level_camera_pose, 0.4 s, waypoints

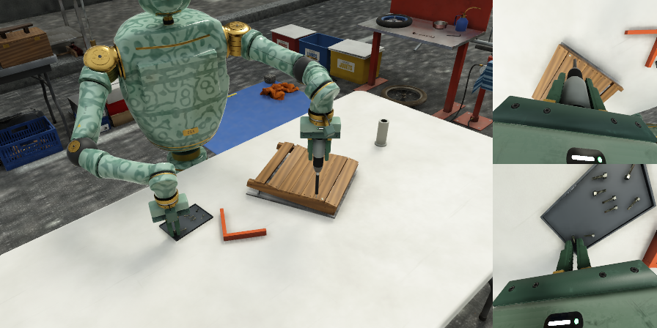R -274 874 918, 0 100 0, 95 0 32, 9. L 173 678 1005, 0 100 0, -99 0 12, 36. Base. Camera 893, -3 57 82, 100 6 0
R431719480500600500595500532009 L543669501500600500401500512036 B500500500

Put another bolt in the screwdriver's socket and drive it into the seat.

R431719481500600500594500533007 L542670501500600500401500512026
